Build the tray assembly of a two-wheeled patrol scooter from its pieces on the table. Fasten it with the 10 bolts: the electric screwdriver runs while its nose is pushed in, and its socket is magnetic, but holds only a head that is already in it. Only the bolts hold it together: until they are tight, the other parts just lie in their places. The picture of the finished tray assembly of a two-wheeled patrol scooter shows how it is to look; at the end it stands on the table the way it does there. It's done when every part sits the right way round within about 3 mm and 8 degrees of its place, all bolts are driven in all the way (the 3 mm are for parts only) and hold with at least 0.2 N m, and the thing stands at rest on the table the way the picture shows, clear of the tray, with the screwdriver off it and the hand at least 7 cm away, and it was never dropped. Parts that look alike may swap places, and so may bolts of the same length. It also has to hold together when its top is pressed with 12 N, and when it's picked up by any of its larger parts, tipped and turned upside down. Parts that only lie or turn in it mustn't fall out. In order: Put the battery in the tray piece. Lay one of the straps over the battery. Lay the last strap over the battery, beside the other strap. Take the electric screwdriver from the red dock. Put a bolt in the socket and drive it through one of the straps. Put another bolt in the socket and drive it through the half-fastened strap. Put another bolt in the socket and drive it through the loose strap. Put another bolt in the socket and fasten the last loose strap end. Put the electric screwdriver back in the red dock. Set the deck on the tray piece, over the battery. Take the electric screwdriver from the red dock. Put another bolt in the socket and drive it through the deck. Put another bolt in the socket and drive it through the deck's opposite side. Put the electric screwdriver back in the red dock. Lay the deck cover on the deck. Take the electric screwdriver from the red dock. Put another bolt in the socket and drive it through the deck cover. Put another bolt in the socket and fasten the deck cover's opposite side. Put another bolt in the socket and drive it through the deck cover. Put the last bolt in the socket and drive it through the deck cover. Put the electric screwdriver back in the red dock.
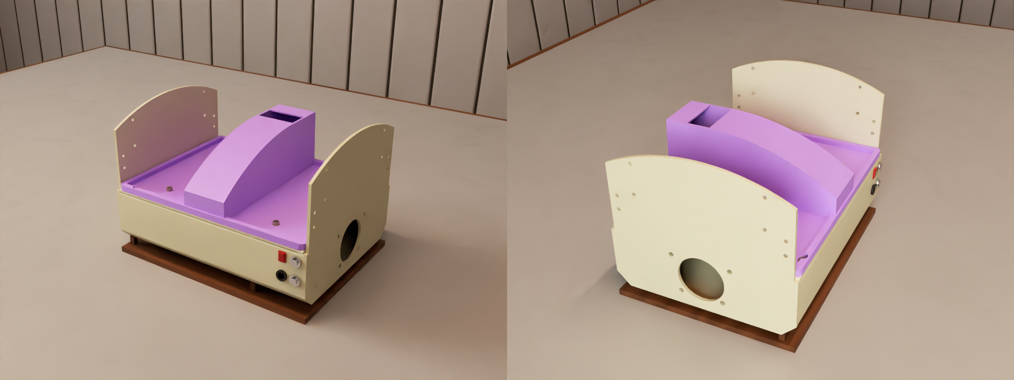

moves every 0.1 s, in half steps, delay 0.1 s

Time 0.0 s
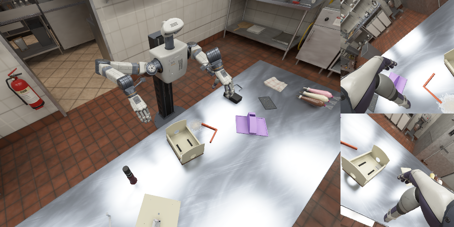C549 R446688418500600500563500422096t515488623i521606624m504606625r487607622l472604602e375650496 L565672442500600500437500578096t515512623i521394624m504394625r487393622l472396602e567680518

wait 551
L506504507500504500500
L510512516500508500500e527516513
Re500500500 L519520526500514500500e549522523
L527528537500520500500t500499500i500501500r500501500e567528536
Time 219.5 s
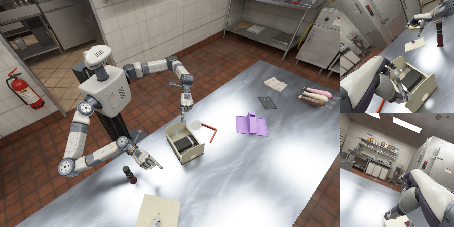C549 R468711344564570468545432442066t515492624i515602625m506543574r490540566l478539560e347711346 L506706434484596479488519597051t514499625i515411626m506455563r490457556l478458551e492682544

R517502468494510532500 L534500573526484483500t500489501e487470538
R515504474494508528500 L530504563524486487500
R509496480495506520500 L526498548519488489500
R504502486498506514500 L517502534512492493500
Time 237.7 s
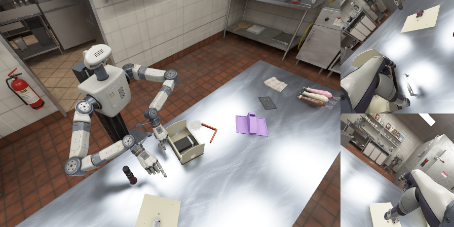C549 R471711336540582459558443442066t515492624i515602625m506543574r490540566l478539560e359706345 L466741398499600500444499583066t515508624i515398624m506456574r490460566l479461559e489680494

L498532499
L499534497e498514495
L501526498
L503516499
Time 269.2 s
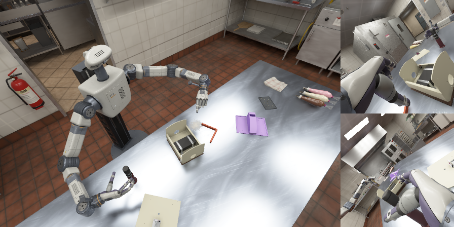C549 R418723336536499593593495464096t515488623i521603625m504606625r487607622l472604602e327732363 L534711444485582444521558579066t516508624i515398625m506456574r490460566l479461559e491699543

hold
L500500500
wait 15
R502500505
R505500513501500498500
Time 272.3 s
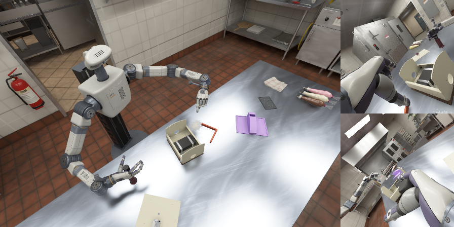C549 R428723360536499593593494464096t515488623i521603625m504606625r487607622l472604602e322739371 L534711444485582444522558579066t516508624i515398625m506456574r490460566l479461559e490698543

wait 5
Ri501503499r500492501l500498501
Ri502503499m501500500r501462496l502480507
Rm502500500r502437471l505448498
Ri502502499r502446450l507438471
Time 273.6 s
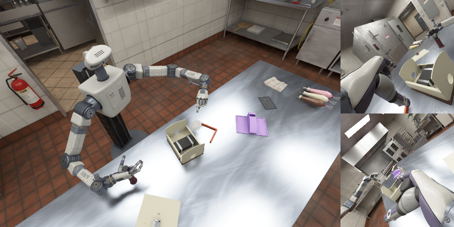C549 R428723360536499593593494464096t515487623i523602626m506606625r490540576l479538574e322739371 L534711444485582444521558579066t516508624i515398625m506456574r490460566l479461559e490698543

Rr500501488l500502483
Rt500505502i500494500m500492500r500501489l500502484
Ri500491500m500488500r500501490l500501485
Rm500488500r500501491l500501486
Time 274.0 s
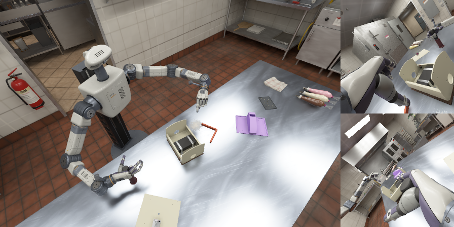C549 R428723360536499593593494464096t515488623i524601626m506604625r490539575l479538574e322739371 L534711444485582444521558579066t516508624i515398625m506456574r490460566l479461559e490698543

Rt500502501i500500499m501500500
Rt500514503i500500501m500498500
Rt500532504i499491502m500490500l501501486
Rt502550500i499480502m500479498
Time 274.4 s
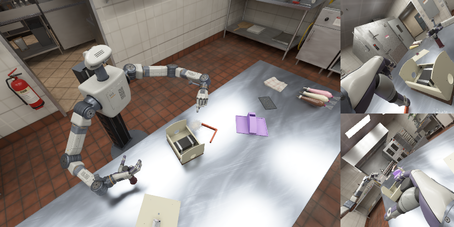C549 R428723360536499593593494464089t515492624i523595626m506596625r490539575l479538574e322739371 L534711444485582444521558579066t516508624i515398625m506456574r490460566l479461559e490698543

Rt501545497i499481500m500482498
Rt501534495m500490499
Rt499471498i501517499m500519502r500500493l501501488
Rt498486498i501505499m500504502l500501487
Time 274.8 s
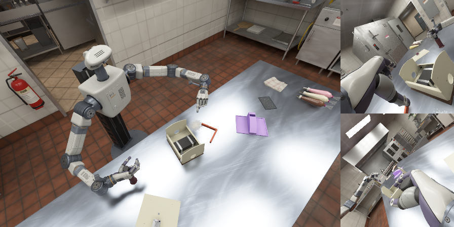C549 R428723360536499593593493464033t516527626i522574627m506576624r490540575l479538574e322739371 L534711444485582444521558579066t516508624i515398625m506456574r490460566l479461559e490698543

Rt499478496i501512498m500510500r500500491l500501485
Rt499493495r500501490l500503484
R500502500t499490496r500501489l500504481
R500502500502502501500r500501488
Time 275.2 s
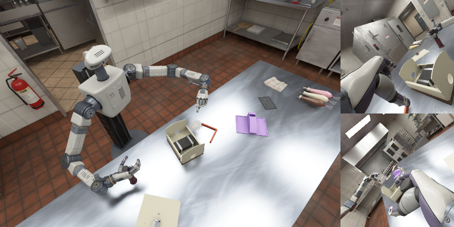C549 R428723360536499593593494464072t515501623i524588625m506589625r490539575l479538574e322739371 L534711444485582444521558579066t516508624i515398625m506456574r490460566l479461559e490698543

Rt500499499r500501487
Rt501502500r500502487l499505481
Rt501504501r499503486
Rt500502501r499503485l499505480
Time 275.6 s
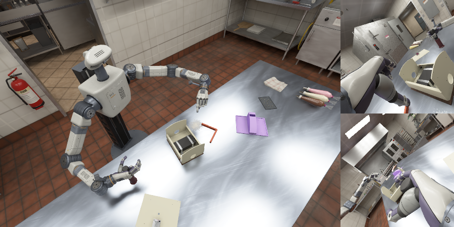C549 R428723360536499593593494464075t515499621i524589625m506589625r490539575l479537573e322739371 L534711444485582444521558579066t516508624i515398625m506456574r490460566l479461559e490698543

Rt500501501r499504484
Rt500499501i500496500m500496500r500504485l500504480
Rt500501502i500495500m500495500r500502490l500502485
Ri500495500m500495500r500502491l500502486
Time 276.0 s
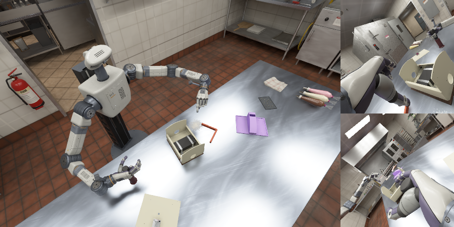C549 R428723360536499593593494464073t515501623i524589625m506589625r490539574l479537573e322739371 L534711444485582444521558579066t516508624i515398625m506456574r490460566l479461559e490698543

Rt500502501i500495500m500495500r500502492
Ri500495500m500495500r500501491l500502486
Ri500495500m500495500r500501491
Ri500495500m500495500
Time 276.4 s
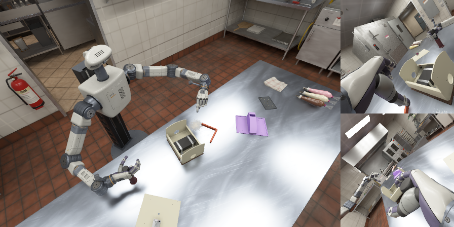C549 R428723360536499593593494464065t515502624i524582625m506582625r490539575l479537573e322739371 L534711444485582444521558579066t516508624i515398625m506456574r490460566l479461559e490698543

Ri500495500m500495500
Ri500495500m500495500
Ri500495500m500495500
Ri500495500m500495500
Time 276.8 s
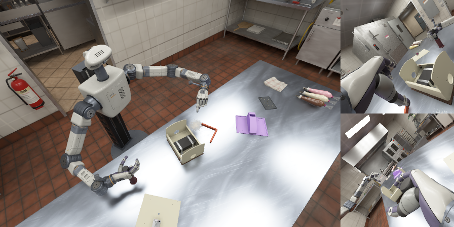C549 R428723360536499593593494464058t515503624i524575625m506575625r490539575l479537574e322739371 L534711444485582444521558579066t516508624i515398625m506456574r490460566l479461559e490698543

Ri500495500m500495500
Ri500495500m500495500
Ri500495500m500495500
Ri500495500m500495500
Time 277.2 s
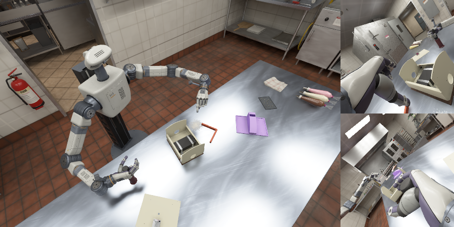C549 R428723360536499593593494464052t515503624i524570625m506570625r490539575l479537574e322739371 L534711444485582444521558579066t516508624i515398625m506456574r490460566l479461559e490698543

Ri500495500m500495500
Ri500495500m500495500
Ri500495500m500495500
Ri500495500m500495500
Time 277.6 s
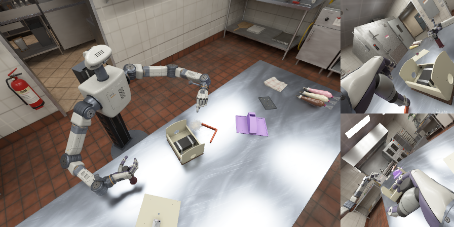C549 R428723360536499593593494464046t515503624i524563625m506563625r490539575l479537574e322739371 L534711444485582444521558579066t516508624i515398625m506456574r490460566l479461559e490698543

Ri500495500m500495500
Ri500495500m500495500
Ri500495500m500495500
Ri500494500m500495500
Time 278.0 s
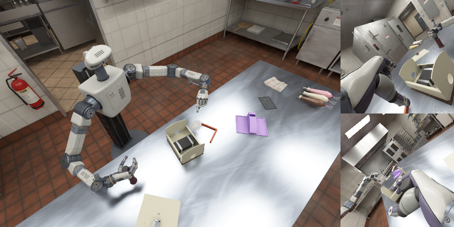C549 R428723360536499593593494464040t515503624i524557626m506557625r490539575l479537574e322739371 L534711444485582444521558579066t516508624i515398625m506456574r490460566l479461559e490698543

Ri500494500m500495500
Rt500510501i499497499m500498499
Rt501523499i498493496m500494496
Rt502535495i497489493m499490493l501502486
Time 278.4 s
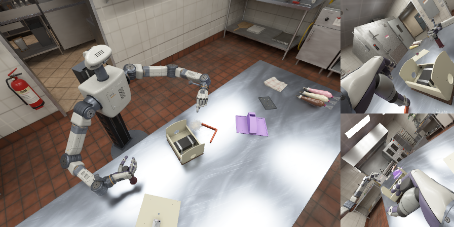C549 R428723360536499593593494464032t515504624i524551626m506552625r490539575l479537574e322739371 L534711444485582444521558579066t516508624i515398625m506456574r490460566l479461559e490698543

Rt503535492i497488493m499488492
Ri498493496m499492495
Rt502521493i497489497m499489497
Rt502520493
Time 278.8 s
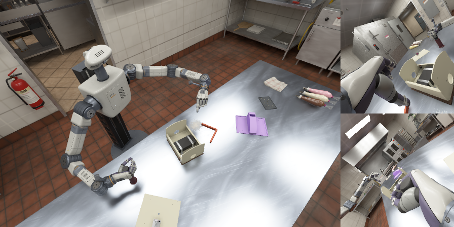C549 R428723360536499593593493464000t516533621i520542620m505540617r490539575l479538574e322739371 L534711444485582444521558579066t516508624i515398625m506456574r490460566l479461559e490698543

Rt502522492i497488495
Rt503525490
hold
hold
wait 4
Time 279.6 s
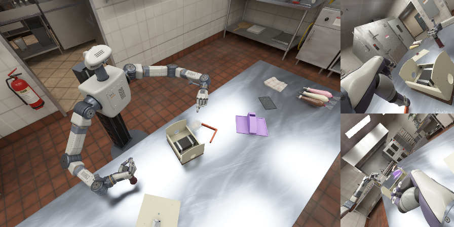C549 R428723360536499593593493464000t516533621i522541622m505535618r490539575l479538573e322739371 L534711444485582444521558579066t516508624i515398625m506456574r490460566l479461559e490698543

hold
hold
hold
hold
hold
hold
hold
hold
Rt504524490
hold
hold
Rt504524491
Ri495488493
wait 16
Rt505524491
Ri495488493
hold
hold
hold
Rt505524490
hold
Ri495487492
hold
hold
hold
Rt505522491
R500500500t505521492i495488493m500498499
R502496501502500501500
R502490501t504520492
R502482501t504519493i495488493m500499499
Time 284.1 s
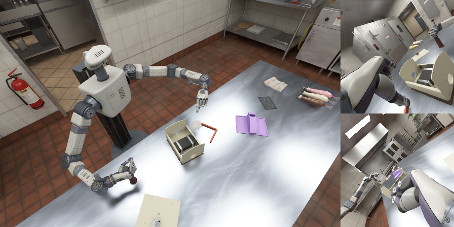C549 R428723360536498593593494464000t517533621i522541622m505534618r490539575l479537573e322739371 L534711444485582444522558579066t516508624i515398625m506456574r490460566l479461559e490698543

R501470503
R501458503
R500448500
R499440497e493472477
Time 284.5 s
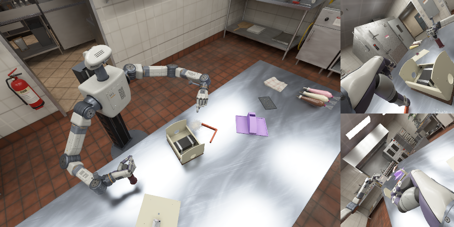C549 R429716360536498593593494464000t517533621i522541622m505535618r490539575l479537573e322738370 L534711444485582444521558579066t516508624i515398625m506456574r490460566l479461559e490698543

R500434496
R502432496
R508430502497502501500t504518493
R516430508497504501500
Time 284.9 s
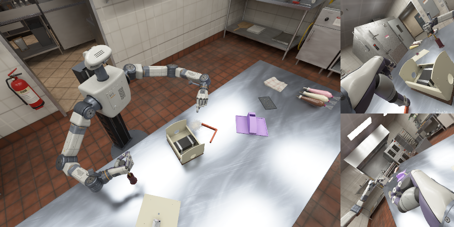C549 R429702359536498593593494464000t517533621i522541622m505535618r490539575l479537573e322732365 L534711444485582444521558579066t516508624i515398625m506456574r490460566l479461559e490699543

R524430516498506499500e506466472
R532430522500506500500
R537430529499508502500
R542432533497510501500
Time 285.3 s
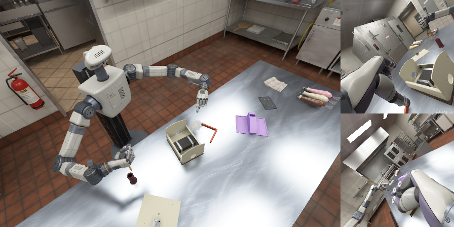C549 R435687363540498592592494460000t517533621i522541622m505535618r490539575l479537573e323725359 L534711444485582444521558579066t516508624i515398625m506456574r490460566l479461559e490699543

R538440531498510499500
R531452523500508500500
R523466513499506502500e504462482
R515478505499506502500
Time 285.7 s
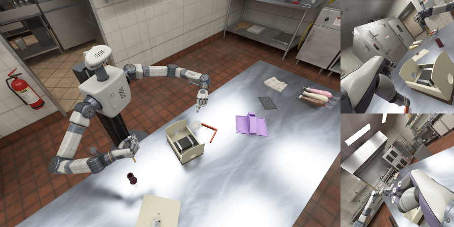C549 R443675369545498589589494455000t517533621i522541622m505535618r490539575l479537573e327717353 L534711444485582444521558579066t516508624i515398625m506456574r490460566l479461559e491699543

R507490503
R501496503
R500498500
hold
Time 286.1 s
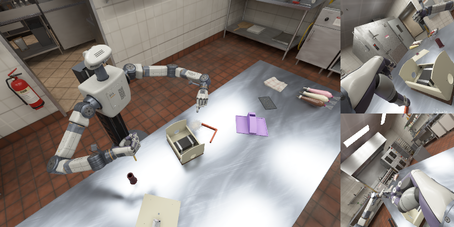C549 R444673369547498588588494453000t517533621i522541622m505535618r490539575l479537573e327713351 L534712444485582444521558579066t516508624i515398625m506456574r490460566l479461559e490698543

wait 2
B500501499
B502505497
B504510493
Rt505518493 B506517488
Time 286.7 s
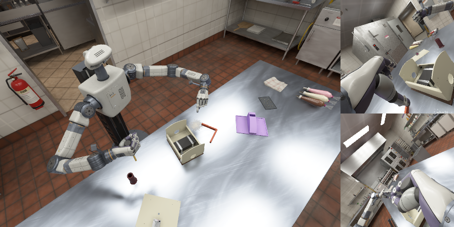C549 R444673369547498588588494452000t517533621i522541622m505535618r490539575l479537573e327713352 L534711444485582444522557579066t516508624i515398625m506456574r490460566l479461559e491698543

B508523484
B511529480
B512535476
B513541472
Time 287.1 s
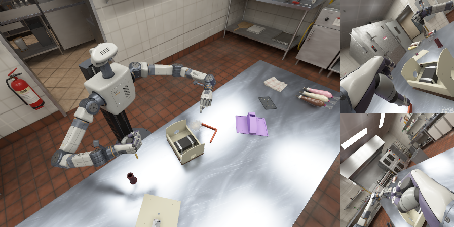C549 R447673373552498585585494448000t517533621i522541622m505534618r490539575l479537573e329713360 L541711442482582445526557578066t516508624i515398625m506456574r490460566l479461559e502698544

B514546468
B514551466
B514556463
B513560461
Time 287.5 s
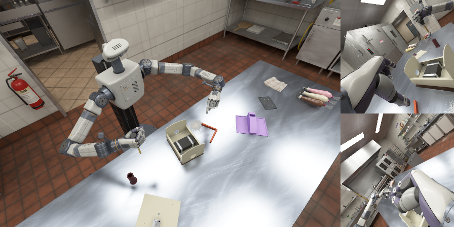C549 R453674381562498579579494438000t517533621i522541622m505534618r490539575l479537573e334713384 L554711440476582448535557574066t516508624i515398625m506456574r490460566l479461559e529698545

B513564458
B511568457
B508570456
B507570456
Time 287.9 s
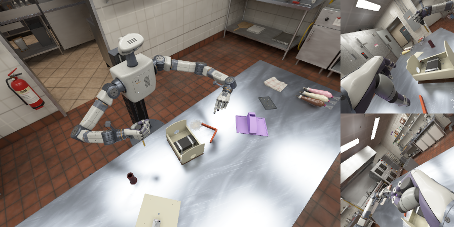C549 R459674392570498571571494430000t517533621i522541622m505534618r490539575l479537573e340713404 L566712438470582451543557570066t516508624i515398625m506456574r490460566l479461559e549698545

B505570456
Rt505518494 B502571455
B499570455
B497568457
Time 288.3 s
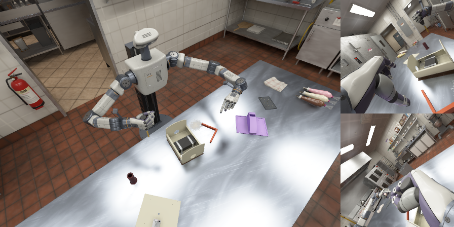C549 R465674407579498561561494421000t517533621i522541622m505534618r490539575l479537573e349713435 L577712438464582456552557563066t516508624i515398625m506456574r490460566l479461559e575698546

B495565459
B493562461
B492557463
B491553465
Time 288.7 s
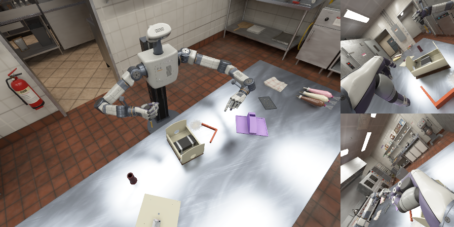C549 R470674423586499551550494414000t517533622i522541622m505534618r490539575l479537573e359713465 L585711440458582460560558556066t516508624i515398625m506456574r490460566l479461559e597698547

B490548468
B490542472
B491536475
B491531479
